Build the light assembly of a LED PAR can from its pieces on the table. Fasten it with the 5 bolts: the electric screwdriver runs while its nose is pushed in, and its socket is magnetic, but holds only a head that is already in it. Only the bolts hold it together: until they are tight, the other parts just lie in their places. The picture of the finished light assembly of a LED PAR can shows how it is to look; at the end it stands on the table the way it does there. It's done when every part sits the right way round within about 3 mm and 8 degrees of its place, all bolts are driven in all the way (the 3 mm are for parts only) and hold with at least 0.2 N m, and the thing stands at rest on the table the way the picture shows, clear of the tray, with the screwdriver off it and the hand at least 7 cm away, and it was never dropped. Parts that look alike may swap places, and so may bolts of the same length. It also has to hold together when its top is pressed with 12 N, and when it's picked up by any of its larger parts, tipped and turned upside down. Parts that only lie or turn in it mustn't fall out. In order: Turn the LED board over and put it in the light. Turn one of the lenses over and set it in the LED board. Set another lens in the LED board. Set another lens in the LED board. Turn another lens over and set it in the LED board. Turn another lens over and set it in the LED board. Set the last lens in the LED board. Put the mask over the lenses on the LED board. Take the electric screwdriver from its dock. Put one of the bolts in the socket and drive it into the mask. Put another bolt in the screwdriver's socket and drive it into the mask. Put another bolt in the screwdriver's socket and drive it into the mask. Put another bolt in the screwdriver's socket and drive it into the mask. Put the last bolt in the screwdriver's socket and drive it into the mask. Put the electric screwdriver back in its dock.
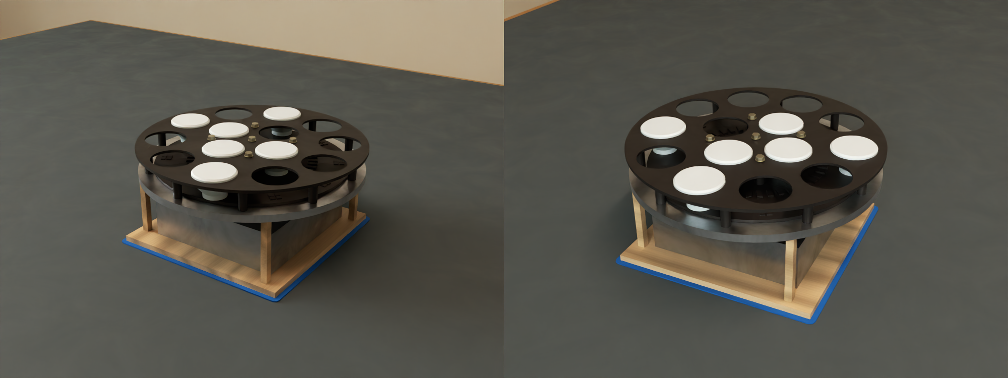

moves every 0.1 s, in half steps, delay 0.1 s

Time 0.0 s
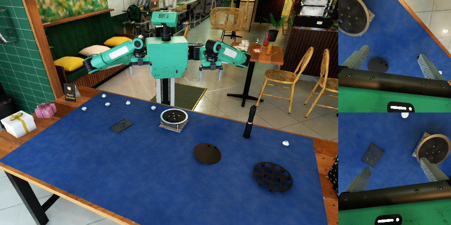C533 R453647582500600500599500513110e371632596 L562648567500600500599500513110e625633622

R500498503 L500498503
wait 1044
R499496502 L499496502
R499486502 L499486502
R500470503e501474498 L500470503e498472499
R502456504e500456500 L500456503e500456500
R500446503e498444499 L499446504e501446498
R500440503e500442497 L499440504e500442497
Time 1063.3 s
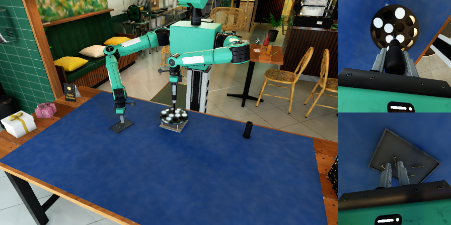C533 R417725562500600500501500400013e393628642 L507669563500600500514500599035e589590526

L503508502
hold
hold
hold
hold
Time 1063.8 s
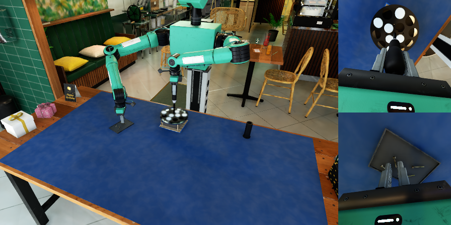C533 R417725562500600500501500400013e393628642 L507669564500600500515500599035e589590526

hold
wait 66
R502498501500500500496
R502500501
R503502500
R503506500
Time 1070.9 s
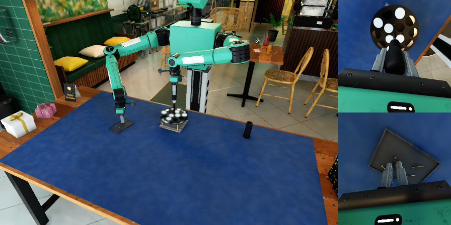C533 R417725562500600500501500400009e394628642 L507669564500600500515500599035e589590526

R503508500500502500500
R504508498
R502508497499502502500
R501508498
R503508500
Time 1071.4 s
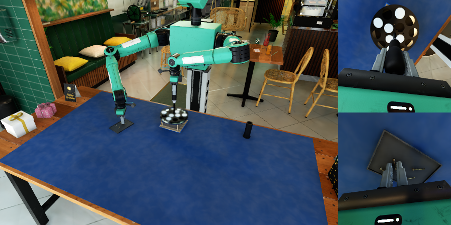C533 R417728561500600500500500400009e394630641 L507669564500600500515500599035e589590526

R503506500
R502506501
R500504503
R502504501
hold
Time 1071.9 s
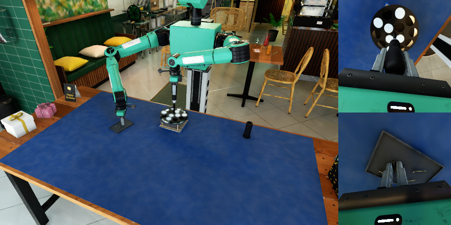C533 R417729561500600499500499400009e395631641 L507669564500600500515500599035e589590526

R502498501
hold
hold
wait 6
R502498501500500500491
hold
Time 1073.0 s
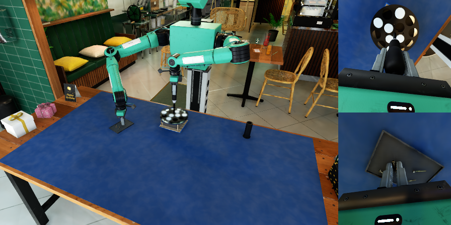C533 R417729561500600499500499400009e394631641 L507669564500600500515500599035e589590526

hold
hold
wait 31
R503494500 L504504501
R503488500501500498500 L504496501
R507476498498502493500 L500484500
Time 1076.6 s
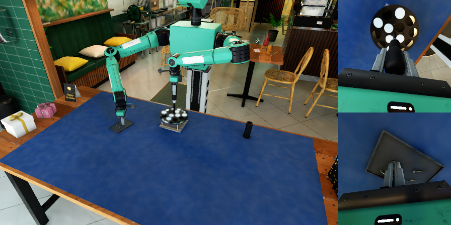C533 R417729561500600500500500400001e394630641 L507668563500600500515500599035e589590526

R514466496494504485500 L497472498500496500500
R521460493490506477500 L485460493499492502500
R529460490488508470500 L473456489499488502500
R534464486487510464500 L461464482500484500500
R538468482487510462500 L452472474500480500500
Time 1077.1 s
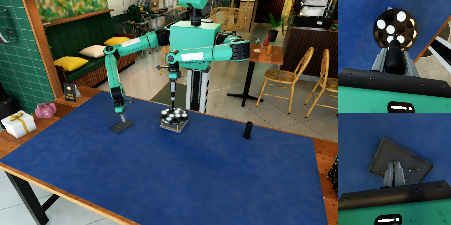C533 R422720559519598492494493400001e392629647 L502661561500600500508500600035e586586527

R542470480487510462500 L447476470499480502500
R546470481489510463500 L447478470499480502500
R548472482489510463500 L451480471499480502500
R548474482489508463500 L451482471500480500500
R548476482489508463500 L450486470500480500500
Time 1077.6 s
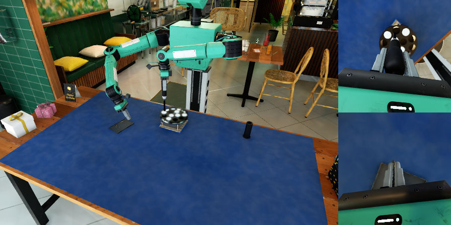C533 R432714554547586481483488402001e392633651 L490656554500600500491500600035e578585529

R548478482490508461500 L448488469499482502500
R548478482490508461500 L448488469499480502500
R546476481492506463500 L448486469499480502500
R547476479492506463500 L451488471499482502500
R547478479493506461500 L455492477500482503500
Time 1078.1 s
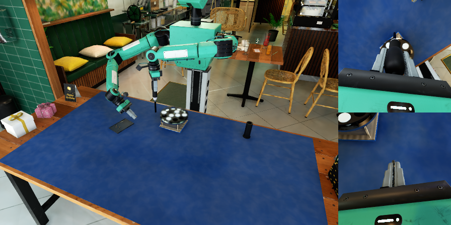C533 R445707548573561470471488405001e395644653 L474653544500600500472500596035e565586533

R546478481493506461500e522544489 L465496483500486503500
R548478482493504461500 L477498487500490500500e473502512
R548480482491504460500 L491498493
R547484483493504461500
R544484484494502462500 L502498501499500502500
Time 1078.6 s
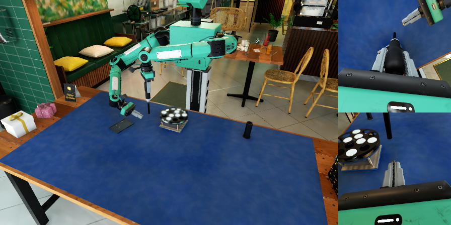C533 R455703543587532464464493407001e400653651 L466653540500600500463500593035e560586535

R541484484495502465500
R533488488495502471500
R522492495496502479500
R514494498
R507496501500500497500
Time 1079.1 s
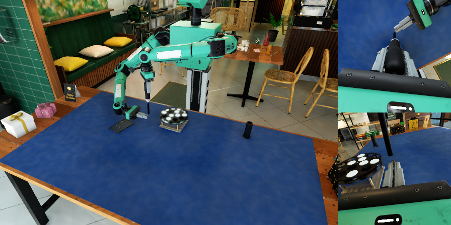C533 R464700540592504461461500408001e409665649 L466653540499600500463500593035e559586535

hold
L504496501
hold
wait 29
L502498501
L497502500
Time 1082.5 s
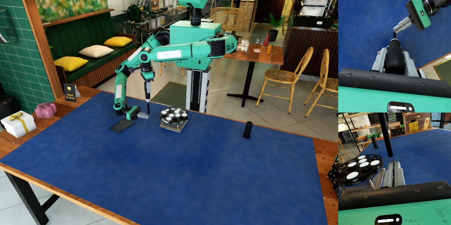C533 R465700540592503461461500408001e409665649 L466653540499600500463500593035e559586535

L493504499
L494504501
L500502503
L503500502
L503500502
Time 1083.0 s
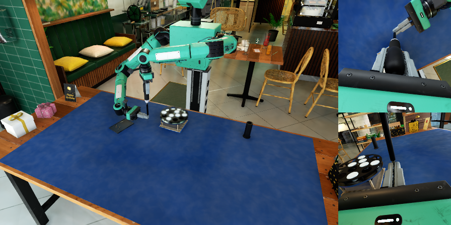C533 R465700540592503461461500408001e409665649 L465655540499600500463500593035e558587535

L503500502
L503500502500502500500
L503500502500516500500
L504500501500528500500
L503500500500534500500
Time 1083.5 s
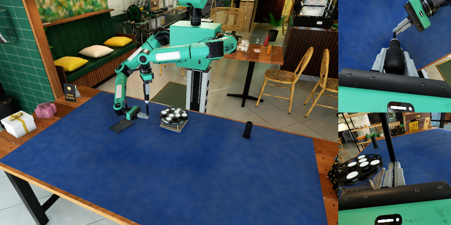C533 R465700540592504461461500408001e409665649 L465655540499600500473500596035e558588535

R503494500498500499500 L503500500500536500500
L502500501500538500500
L503500502500536500500
L503500502500536500500
L504500501500536500500
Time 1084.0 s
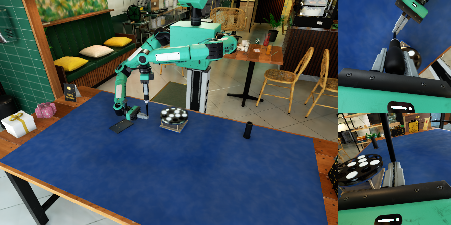C533 R465700540592503461461500408001e409665648 L464655540499600500502500600035e558589535

L504502501500536500500
L504502501500530500500
L503502502500504500500
L503500502502482501500
L503498502502482501500
